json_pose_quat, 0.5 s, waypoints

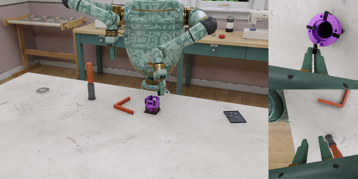R 355 -199 242, 0 1 -100, 100 -4 0, 27. L 507 92 99, 43 15 -89, -84 -30 -46, 6. Base. Camera 1846 183 705, -90 -16 -40, -17 99 -1
{"right": {"position": [0.355, -0.199, 0.242], "rotation": [0.003, -0.722, -0.692, -0.001], "gripper": 0.027}, "left": {"position": [0.507, 0.092, 0.099], "rotation": [0.192, -0.794, 0.560, -0.138], "gripper": 0.006}, "base": [0.000, 0.000, 0.000]}

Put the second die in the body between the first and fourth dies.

{"left": {"position": [0.509, 0.092, 0.088], "rotation": [0.190, -0.793, 0.563, -0.134], "gripper": 0.000}}
